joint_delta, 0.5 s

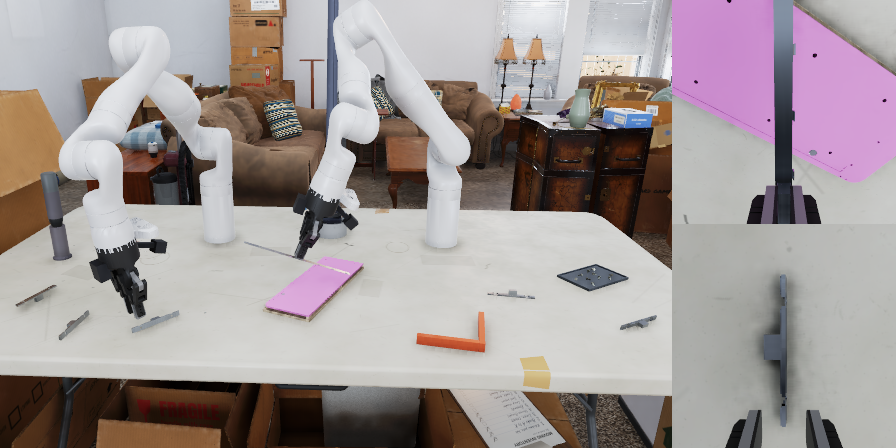R joints -8 51 -4 75 -2 61 145, 605 -366 62, -11 9 -99, 66 75 0, 26. L joints 67 41 49 106 -65 56 -83, 421 -41 118, -1 -37 -93, 98 16 -7, 7. Camera 1581 91 585, -94 -4 -33, -5 100 0

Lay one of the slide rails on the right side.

L600527570489551516210494
